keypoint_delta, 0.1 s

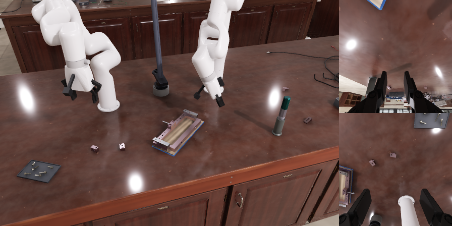R -354 568 912, 0 100 0, -97 0 24, 89. L 255 723 1131, 45 89 2, -6 0 100, 34. Camera 839, 0 58 82, 100 0 0

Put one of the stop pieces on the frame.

R500500500 L563492513468511510481511512
